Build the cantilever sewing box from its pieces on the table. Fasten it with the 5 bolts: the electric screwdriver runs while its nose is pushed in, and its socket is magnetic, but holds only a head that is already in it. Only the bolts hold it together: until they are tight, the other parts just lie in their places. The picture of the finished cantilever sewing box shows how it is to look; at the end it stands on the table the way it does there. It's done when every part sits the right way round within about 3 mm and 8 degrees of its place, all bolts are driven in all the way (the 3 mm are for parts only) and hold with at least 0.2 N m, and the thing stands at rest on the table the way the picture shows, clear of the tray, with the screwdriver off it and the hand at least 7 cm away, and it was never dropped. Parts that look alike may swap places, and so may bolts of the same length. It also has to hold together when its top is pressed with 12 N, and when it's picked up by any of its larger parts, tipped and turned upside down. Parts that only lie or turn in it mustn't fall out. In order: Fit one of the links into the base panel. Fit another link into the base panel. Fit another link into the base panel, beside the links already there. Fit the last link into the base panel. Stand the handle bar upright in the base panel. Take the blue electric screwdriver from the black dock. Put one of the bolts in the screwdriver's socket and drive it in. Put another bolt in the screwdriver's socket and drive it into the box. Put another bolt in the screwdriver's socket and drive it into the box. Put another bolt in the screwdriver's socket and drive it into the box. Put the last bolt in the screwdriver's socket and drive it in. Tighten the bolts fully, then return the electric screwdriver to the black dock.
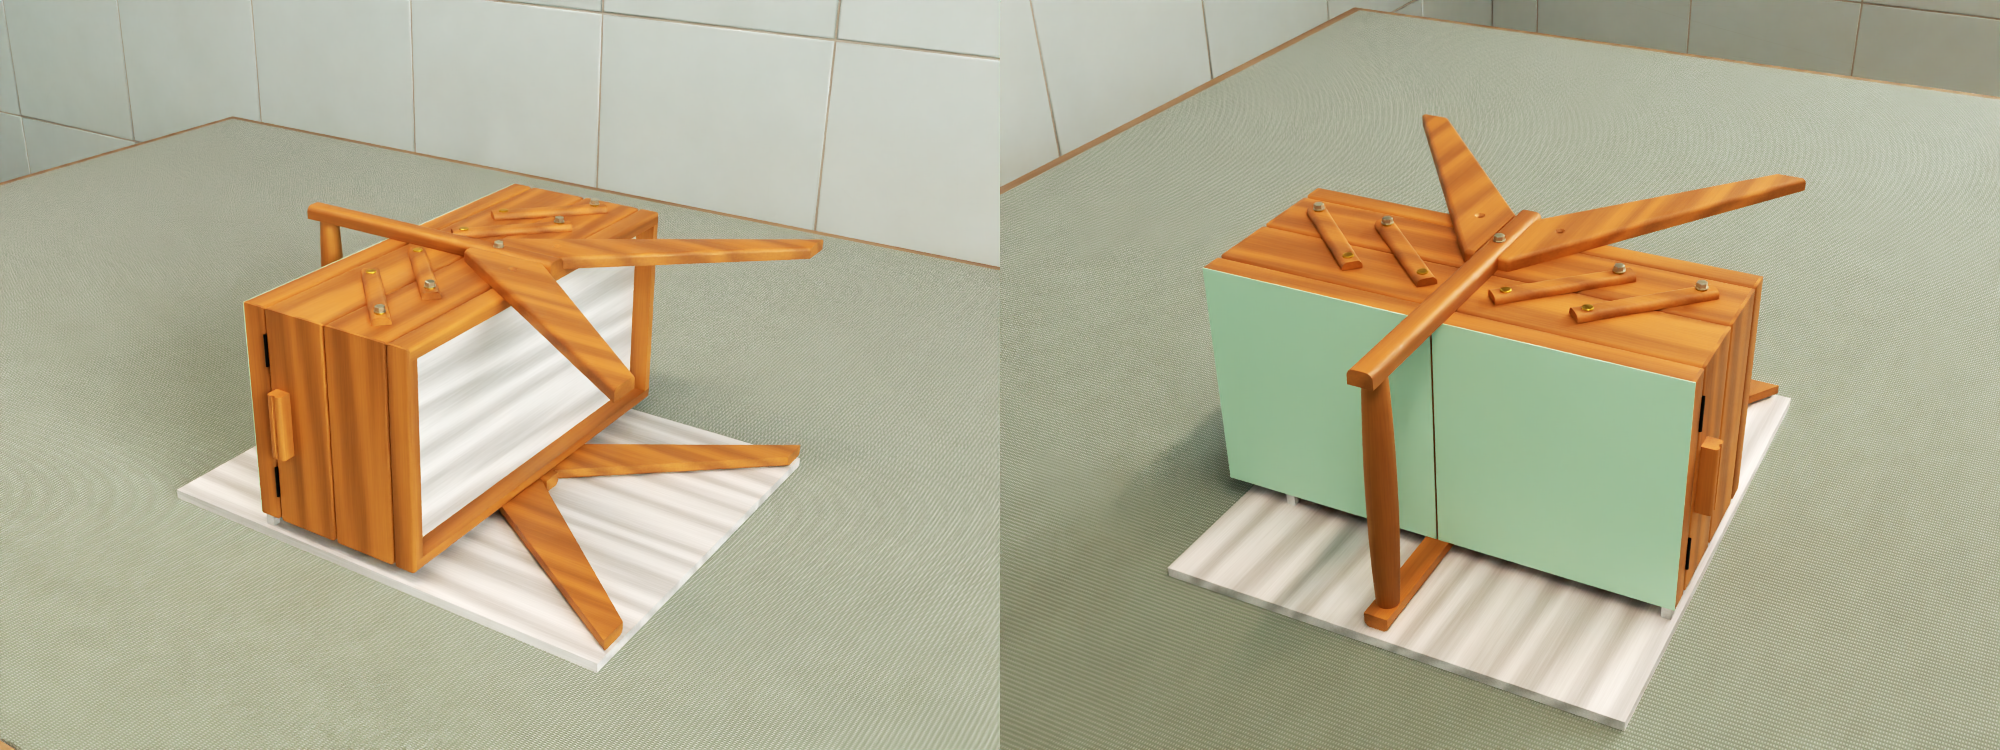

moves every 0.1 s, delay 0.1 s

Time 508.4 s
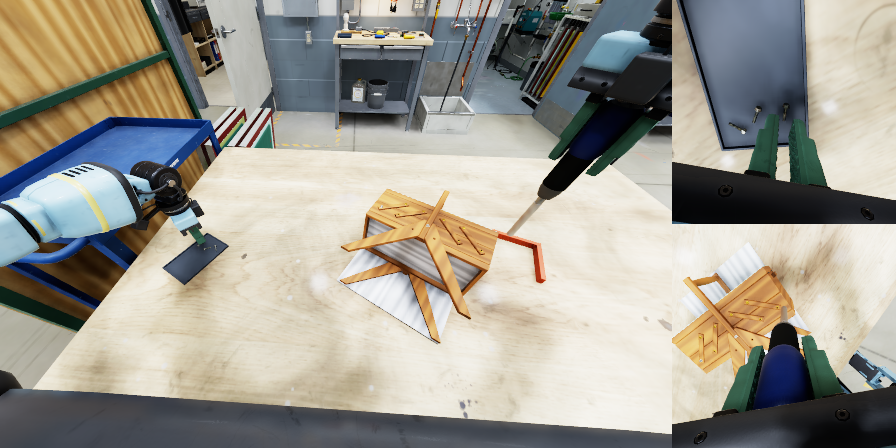C548 R582543314500600500553500415034e626512258 L400631352500600500435500576012e379556280 E503548

R519503486499507500500
R514503489
R509502493
hold
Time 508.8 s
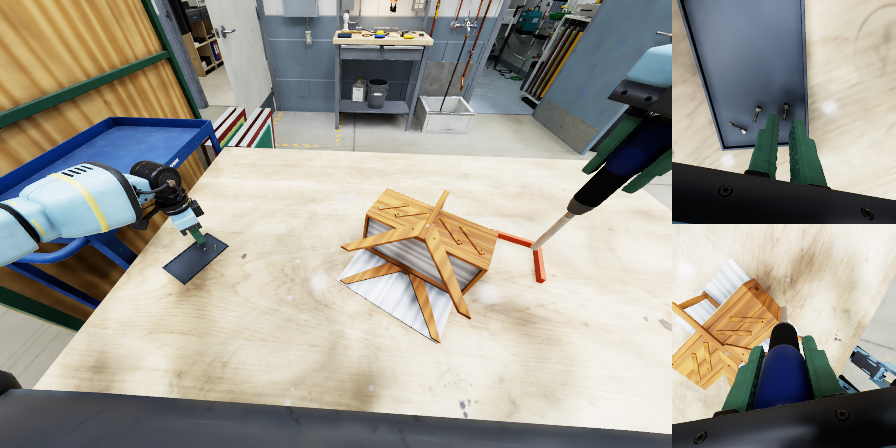C548 R589545309500600499545499411034e632515251 L400631352500600500435499576012e379556280 E503548

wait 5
R500499500
hold
hold
hold
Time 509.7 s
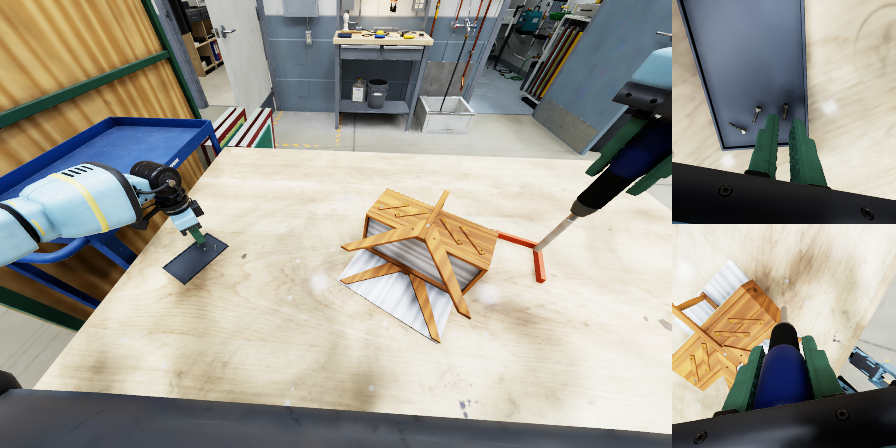C548 R590545308500600499546499411034e632516250 L400631352500600500435499576012e379556280 E503548

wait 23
L500501500500499500500
L500502500500498500500
L500503500500497500500
L500503500500496500500
L500503500500496500500
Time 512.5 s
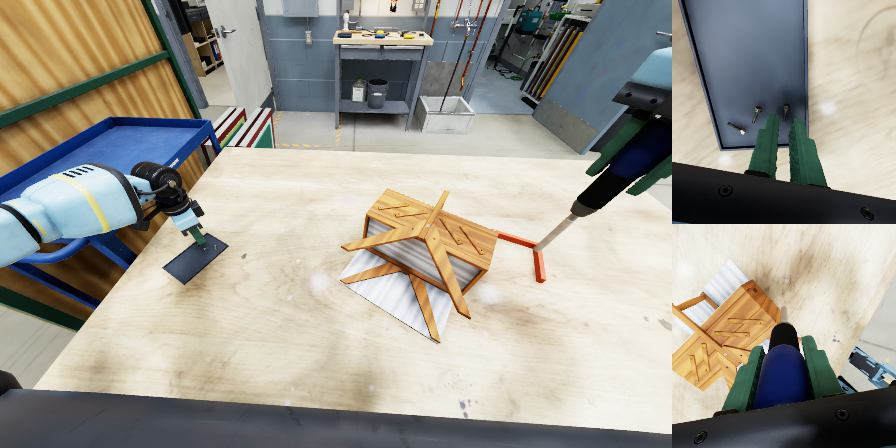C548 R590545308500600499546499411034e632516250 L400632352499600500433499574012e380556280 E503548

L500503500501497500500
L500503500501497500500
L499503499500496500500
L499504499
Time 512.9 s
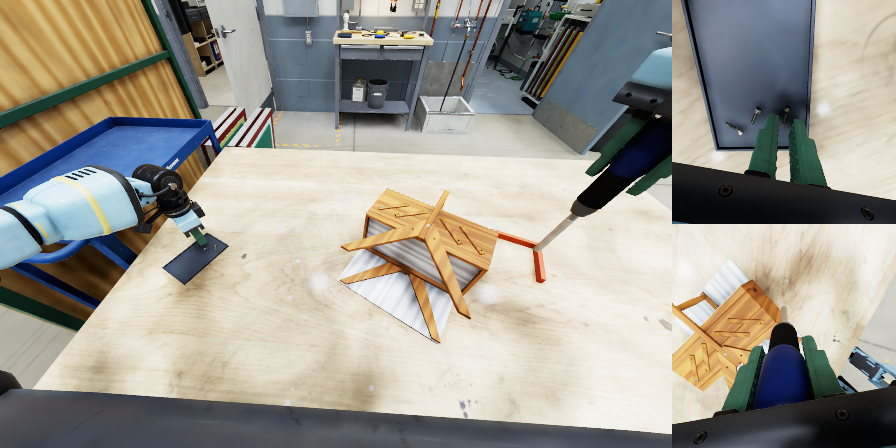C548 R590545308500600499546499411034e632516250 L400633352499600501429499570012e380557280 E503548

L500504500500499500500
L500504500
L500502501
L500502501
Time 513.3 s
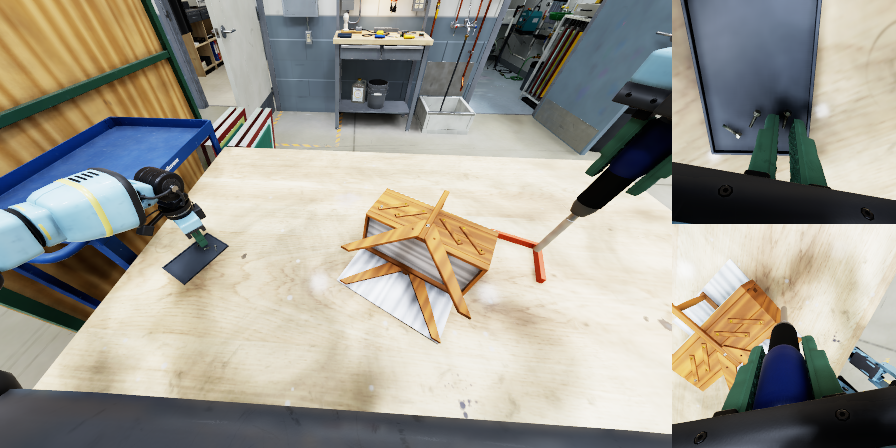C548 R590545308500600499546499411034e632516250 L400635352499600501427499568012e380557280 E503548

hold
L500502499
hold
L500500500
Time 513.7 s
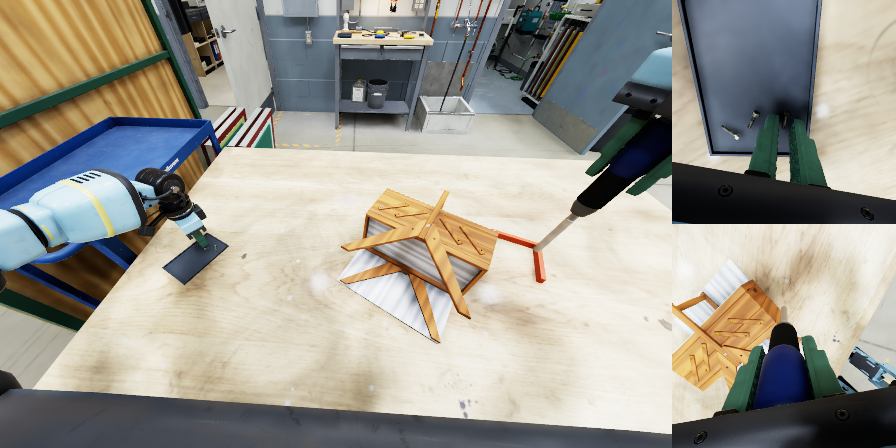C548 R590545308500600499546499411034e632516250 L400635352499600501427499568012e380558280 E503548

hold
L500500500
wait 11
L500500500500500500488
hold
hold
hold
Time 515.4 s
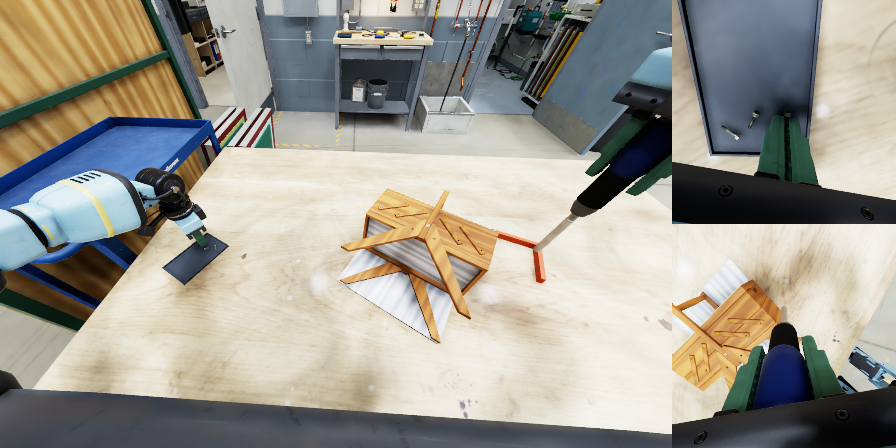C548 R590545308500600499546499411034e632516250 L400635352499600501427499568002e380558280 E503548

hold
L500500499
hold
hold
hold
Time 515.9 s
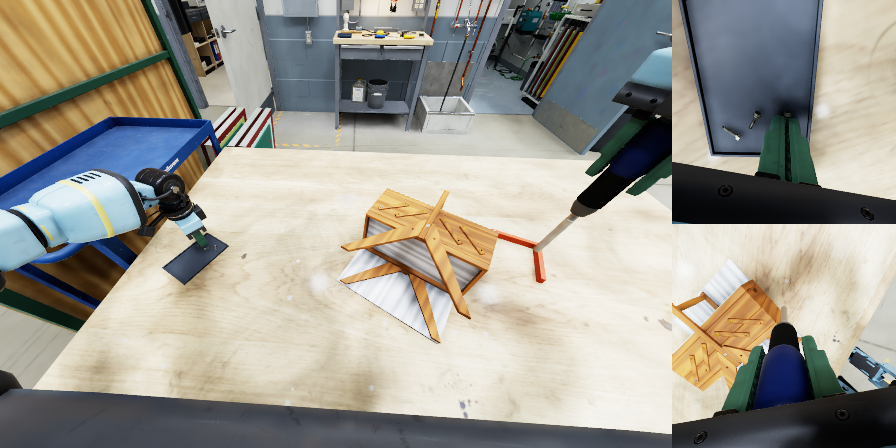C548 R590545308500600499546499411034e632516250 L400635352499600501427499568002e380558280 E503548

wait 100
R495499500 L500495500
R487500501500500501500 L501485500
R477502503500500503500 L502475499500504499500
R466504504500500506500 L505469496500510498500
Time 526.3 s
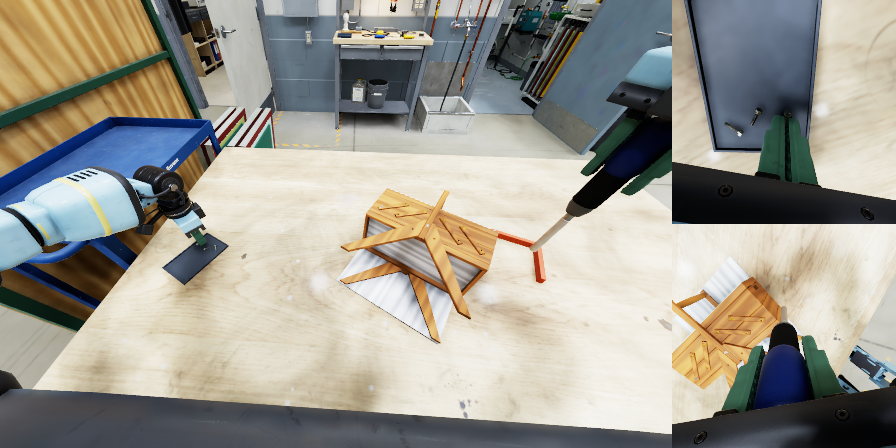C548 R587545308500600499546499411034e631515251 L400632352499600501427499568002e379556280 E503548

R458504504501500510500 L509470494500516497500
R453503505501500512500 L513475494500522495500
R450502506501500513500e489497514 L516481494500526495500
R448502506501500514500 L517486494501526495500
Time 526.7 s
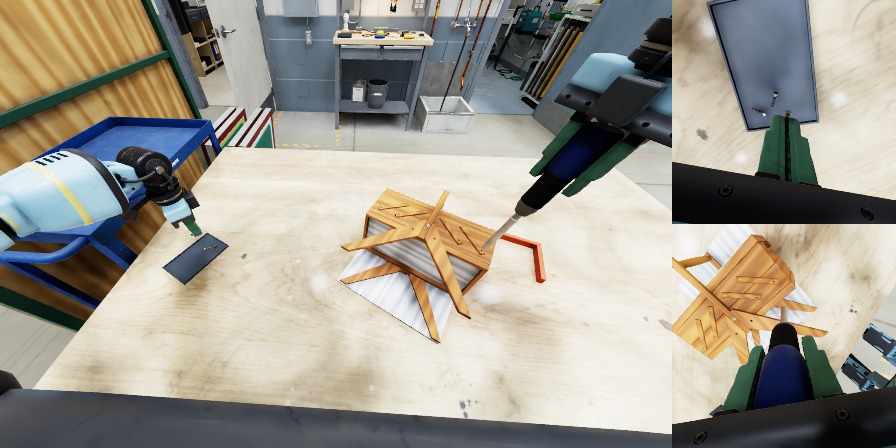C548 R567547311484599500545507411034e626514259 L405619350505600501449502586002e376551277 E503548

R449502505501500514500 L517489493502526494500
R451502504501500514500 L518490493503526494500
R451502504501500514500 L519492492503526494500
R451503505501500514500e488503515 L519493493503526494500e498497498
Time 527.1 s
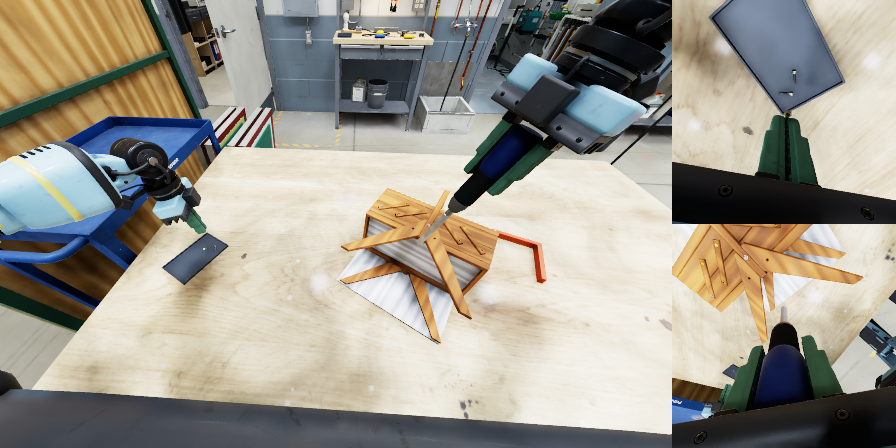C548 R545549313465594501543517411034e622516266 L413614347514599501487501599002e374551275 E503548

R453503506501500513500 L518494493504526494500
R456502506501500512500 L518494492505526494500
R461500505501500510500 L518496491506526494500
R467500504501501507500 L518497491506526494500
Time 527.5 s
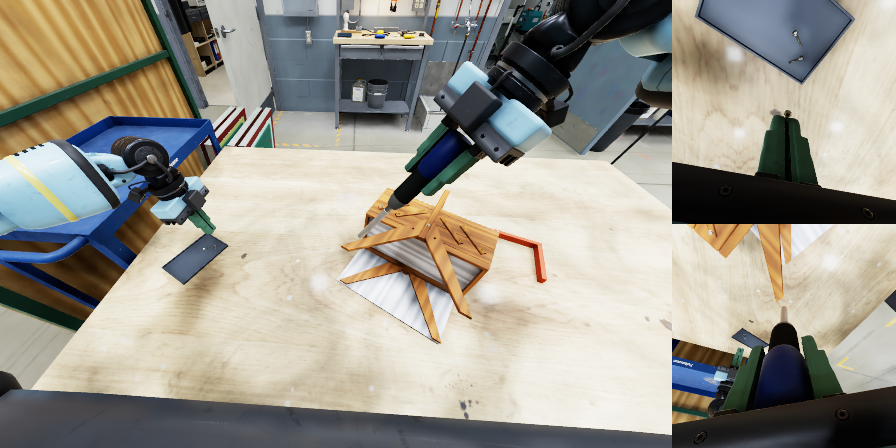C548 R525550315448586502539525411034e615517273 L421611343523597500527494596002e373550274 E503548

R475500503501501504500 L519496491506526494500
R482500503500500502500 L519495491507525494500
R489500502 L519495492508525494500
R495500500500500501500 L519496492508525494500
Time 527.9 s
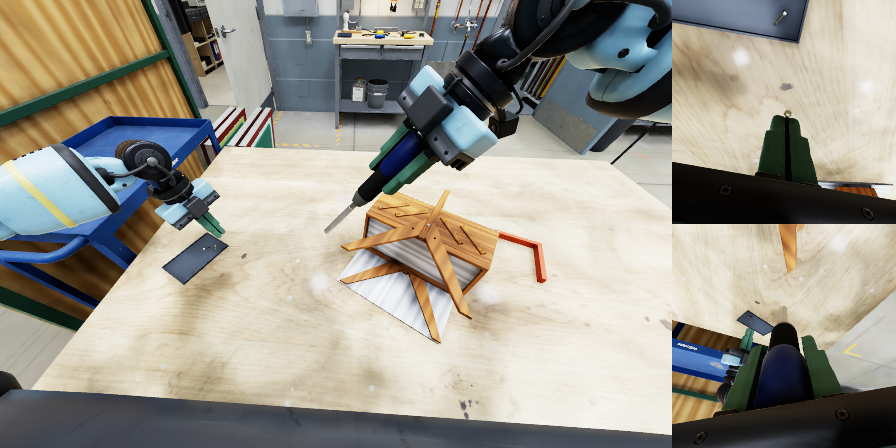C548 R515551317444583503537528411034e611517276 L429609339530595499557482580002e373551273 E503548

L519496491508525494500
L519495492509525494500
L519495492510524494500e500500499
L519496493510524493500
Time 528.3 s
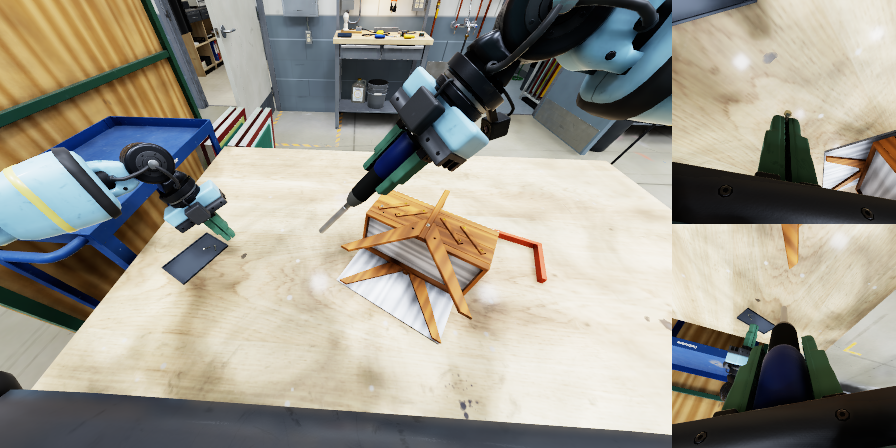C548 R514551317444583503537528411034e611517277 L437607336538592499580468550002e372553273 E503548

L519496493511524493500
L519497492511524494500
L518496492512523494500
L518496492512523494500
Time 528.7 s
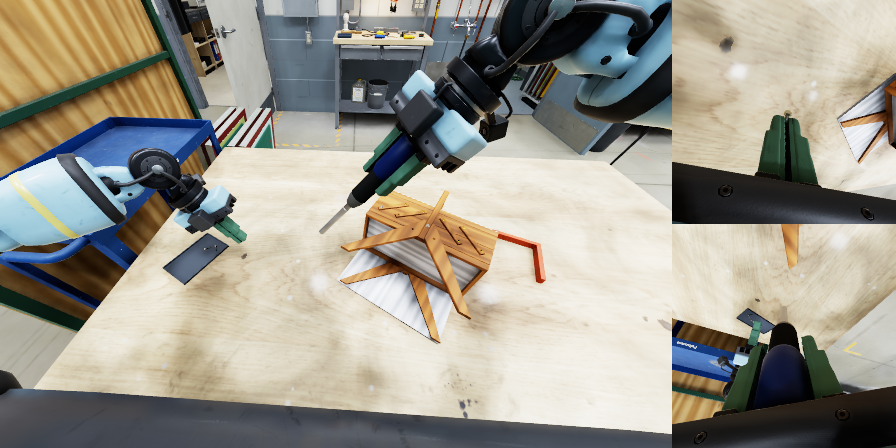C548 R514552317444583502537528411034e611517277 L445606332546589498588454512002e373554273 E503548

R500499500 L518496491513523494500
L519496491513523493500
L519496492513522493500
L520496492514522494500e502502502
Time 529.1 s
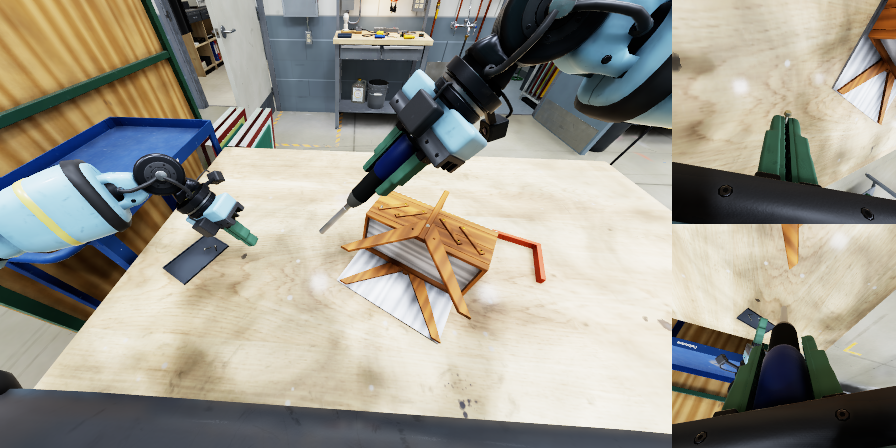C548 R514552317444583503537528411034e611517277 L453604328554584497580448471002e373557272 E503548

L520495493515522494500
L520494493515522493500
L519495494515521493500
L518495495516520494500
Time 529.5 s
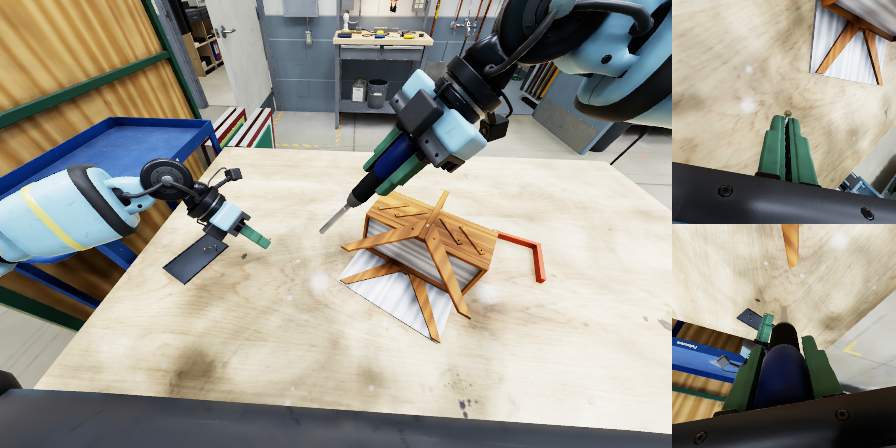C548 R514551317444583503537528411034e611517277 L462602325561579496559451436002e374558273 E503548

L519494494517520494500
L519493493517520493500
L519492494517520493500
L520491496518520494500
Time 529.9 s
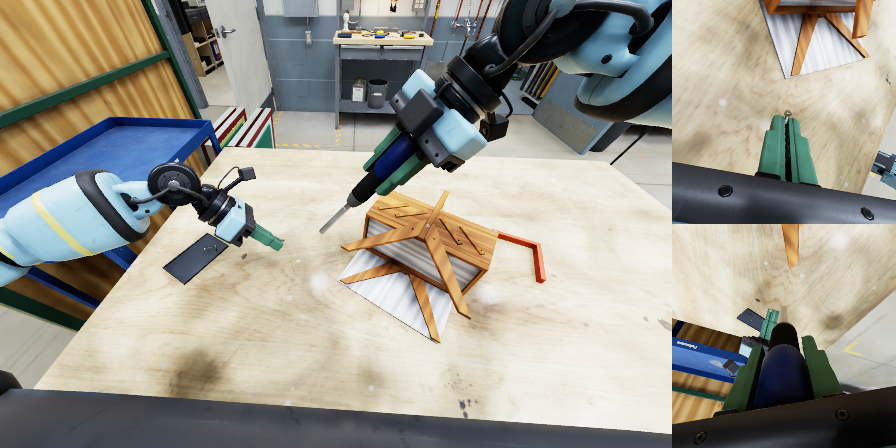C548 R514551317444583503537528411034e611517277 L470600322567574496531467411002e375561274 E503548

L522489496517518494500
L522487495516516494500
L521485494513513495500e507498508
L522483495509508497500
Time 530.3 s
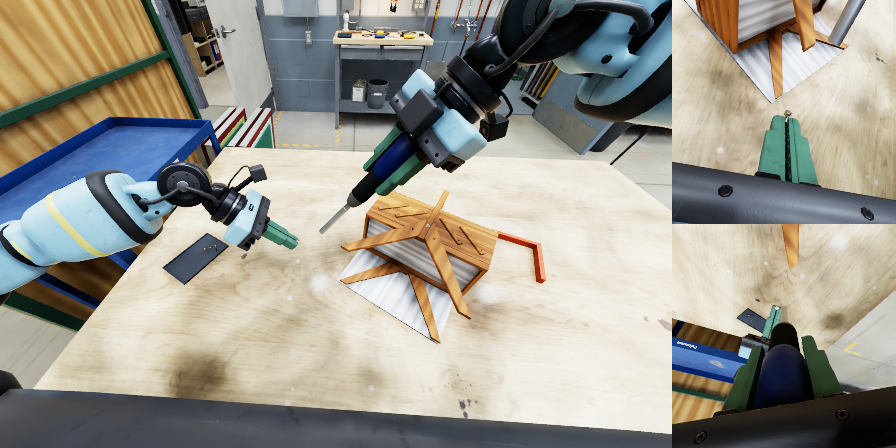C548 R514551317444583503537528411034e611517277 L479595320572569495503490400002e378564276 E503548

L520483498505504498500
L515487499
L508492500
L503497500
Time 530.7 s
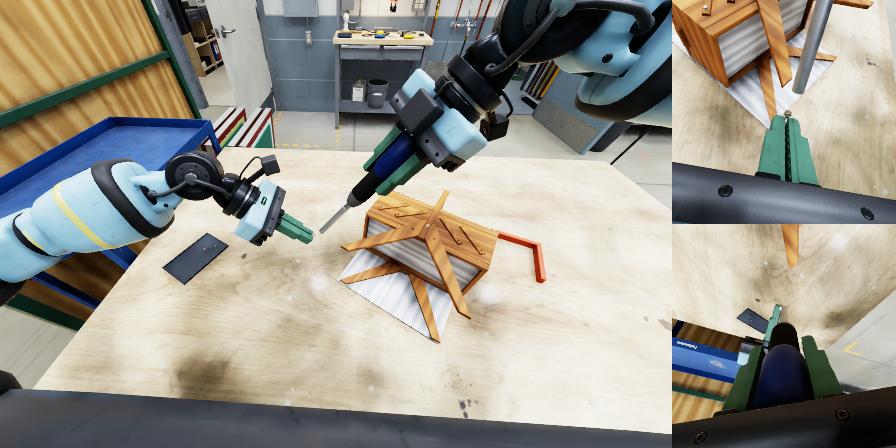C548 R514551317444583503537528411034e610517277 L488588319574567495494500400002e382562281 E503548

hold
hold
L500500500
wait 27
L502499499
L505497498
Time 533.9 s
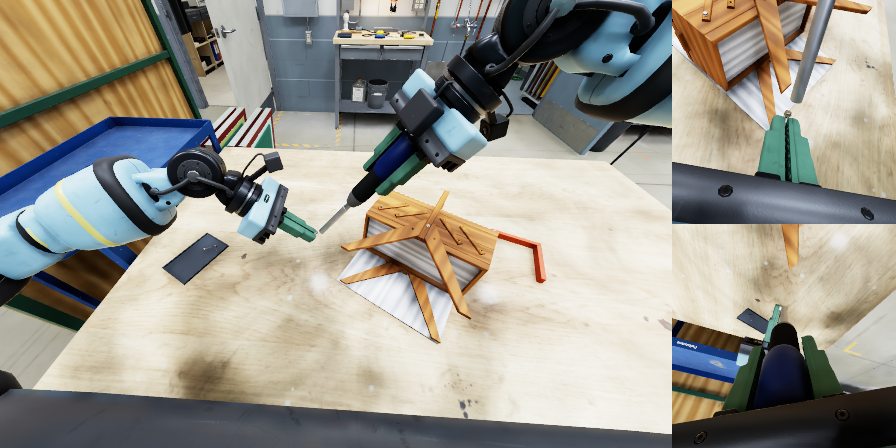C548 R514551317444583503537528411034e611517277 L488587319574567495494499400002e383561281 E503548

L506496497
L505496497
hold
hold
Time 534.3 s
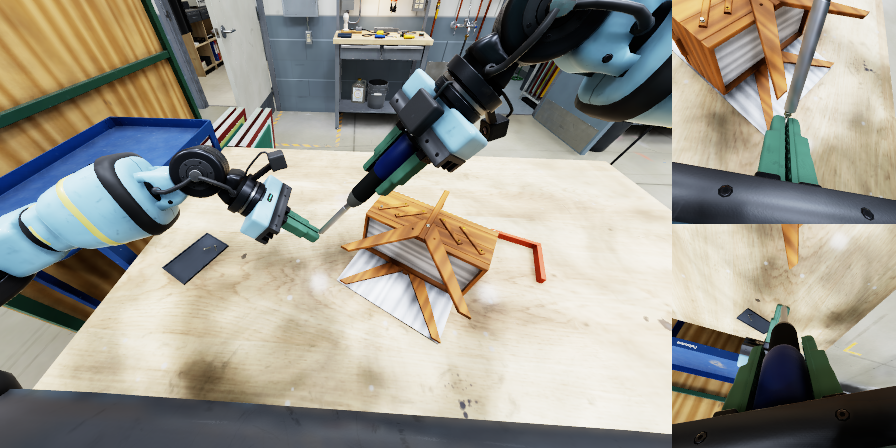C548 R514551317444583503537528411034e611517277 L491586318574567495495499400002e384561282 E503548

L500499500
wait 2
L500499500
hold
L500499499
hold
L501500500
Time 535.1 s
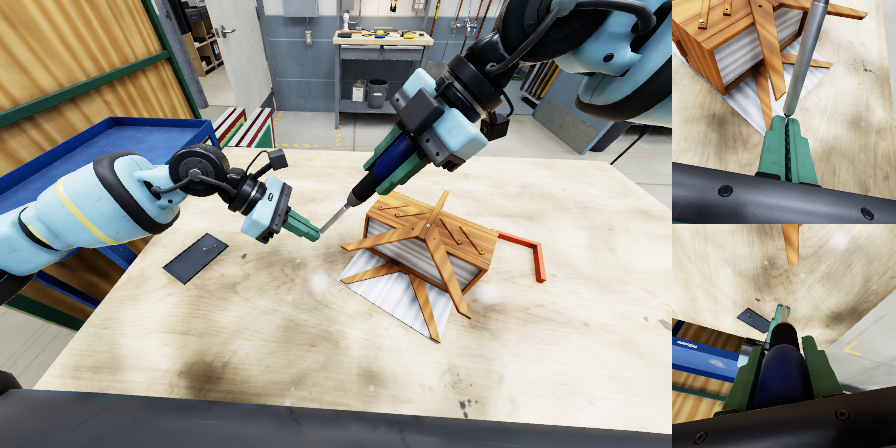C548 R514551317443582502537528411034e611517277 L491586318574567495494499400002e384561282 E503548

L501500500500501500500
L501500500
L500499501500500500500
hold
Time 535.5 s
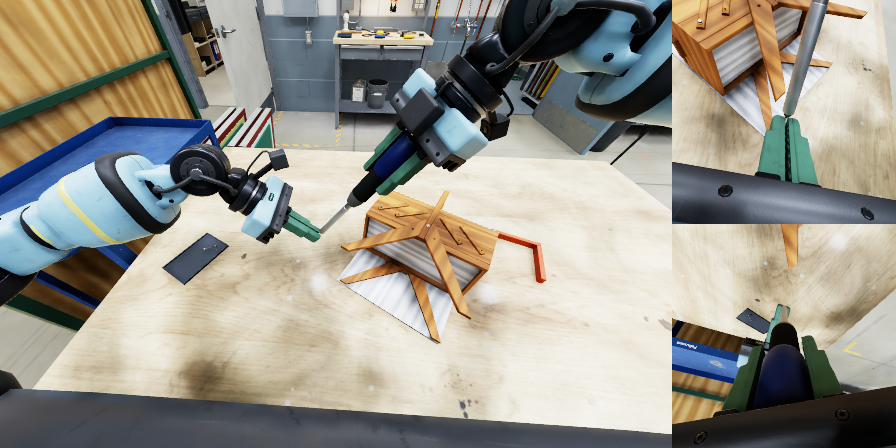C548 R514551317444583502537528411034e611517277 L491586318574567495494499400002e384561283 E503548

hold
L500499500
R500500500503496500500
R500499499509487500500 L501499500
